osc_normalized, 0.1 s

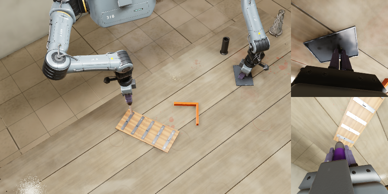R 316 -83 177, 1 1 -100, 99 -17 1, 34. L 274 573 20, -15 -15 -98, 70 -72 0, 10. Base. Camera 1318 -188 1563, -57 11 -81, 28 96 -7

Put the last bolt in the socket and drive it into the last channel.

[0.000, 0.000, 0.000, 0.000, 0.000, 0.000, 1.00, 0.000, 0.000, 0.000, 0.000, 0.000, 0.000, 0.78, 0.000, 0.000, 0.000]
